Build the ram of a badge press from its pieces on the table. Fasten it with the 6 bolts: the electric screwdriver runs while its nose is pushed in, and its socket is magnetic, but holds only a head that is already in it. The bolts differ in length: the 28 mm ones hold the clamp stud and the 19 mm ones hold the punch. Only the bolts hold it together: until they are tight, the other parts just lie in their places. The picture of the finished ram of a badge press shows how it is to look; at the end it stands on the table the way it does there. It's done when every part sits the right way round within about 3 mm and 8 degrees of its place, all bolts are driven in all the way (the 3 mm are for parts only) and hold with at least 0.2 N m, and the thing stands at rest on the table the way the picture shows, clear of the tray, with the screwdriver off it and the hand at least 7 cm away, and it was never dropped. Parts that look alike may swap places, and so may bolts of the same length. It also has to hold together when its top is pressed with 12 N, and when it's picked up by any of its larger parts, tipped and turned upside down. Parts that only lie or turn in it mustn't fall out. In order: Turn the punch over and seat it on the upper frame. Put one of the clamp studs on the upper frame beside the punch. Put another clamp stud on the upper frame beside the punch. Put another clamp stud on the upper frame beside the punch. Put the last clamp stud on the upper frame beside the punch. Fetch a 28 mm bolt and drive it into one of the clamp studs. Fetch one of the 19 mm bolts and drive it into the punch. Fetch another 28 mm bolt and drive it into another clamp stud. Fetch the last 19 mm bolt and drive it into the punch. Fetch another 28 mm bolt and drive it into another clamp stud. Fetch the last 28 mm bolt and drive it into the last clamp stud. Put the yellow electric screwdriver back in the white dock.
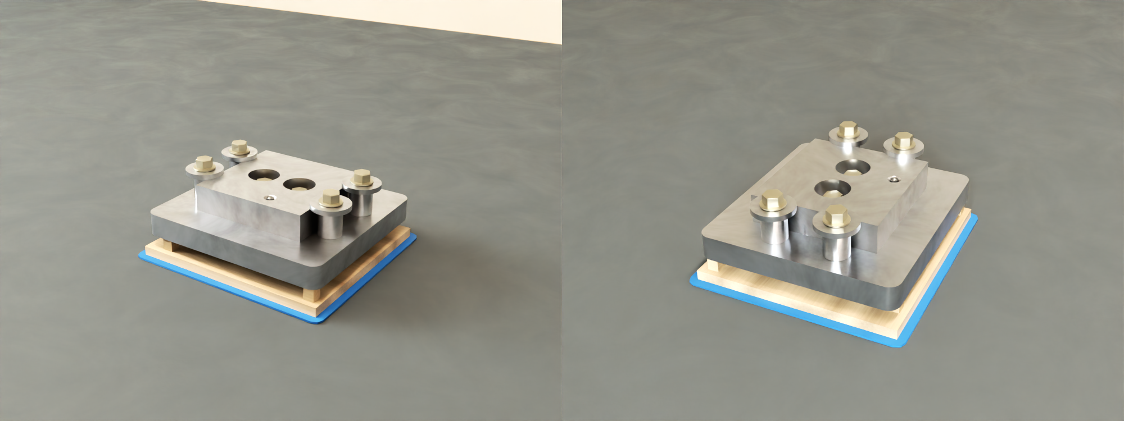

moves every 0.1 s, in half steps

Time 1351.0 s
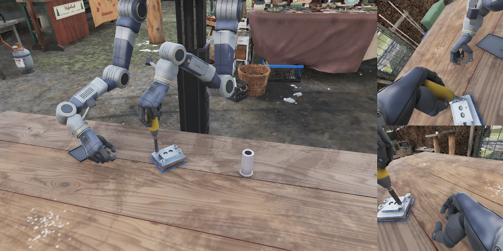C532 R427651442565574517525500403011t517529606i518566608m506544574r490540566l479539560e417608528 L465617446505600503571495570027t517476624i523433625m506434625r489457556l478458551e530611500

Lt502469489
Lm500512495
L502506502
hold
hold
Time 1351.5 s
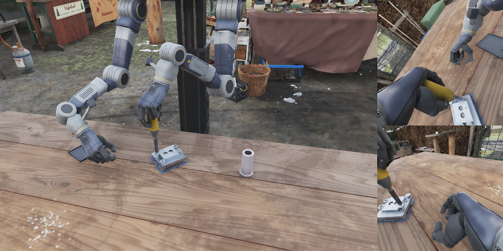C532 R427652442565574517525500403011t517529606i518566608m506544574r490540566l479539560e417608528 L465618446504600503571495570027t517476624i523433625m506434625r489457556l478458551e530612500

hold
hold
L502506504
L502508504
L502508502500500500500
